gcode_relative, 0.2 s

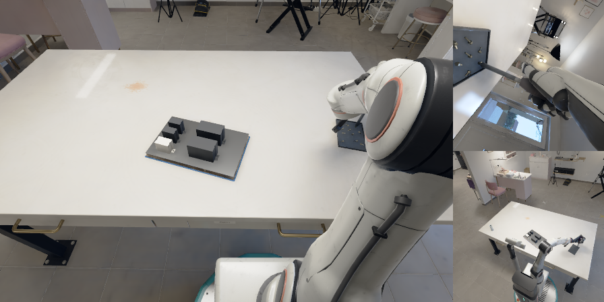R 620 -411 152, -3 -97 -25, 100 -4 3, 0, tips 92 136 113, 30 53 108, 8 47 85, -16 50 87, -40 54 71. Base. Head 0 50. Camera 18 155 592, 64 0 -77, 0 -100 0

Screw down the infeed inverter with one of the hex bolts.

G91 G1 X0.1 Y0.2 Z-1.3
